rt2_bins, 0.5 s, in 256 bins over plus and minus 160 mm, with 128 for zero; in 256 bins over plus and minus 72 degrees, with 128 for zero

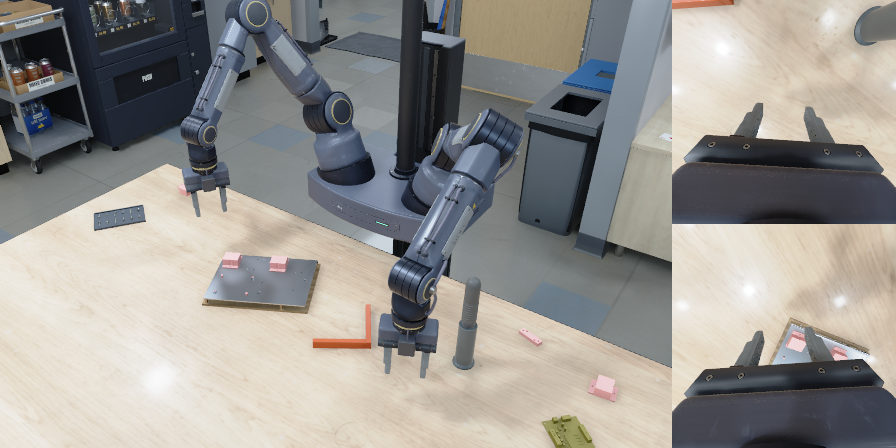R 421 -319 151, -1 0 -100, -84 55 1, 58. L 547 361 82, 1 -1 -100, -46 89 -1, 59. Base. Camera 1331 799 1007, -66 -51 -54, -60 80 -2

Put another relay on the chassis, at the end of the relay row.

0 128 128 128 128 128 128 120 115 217 128 128 128 159 111 128 128 128
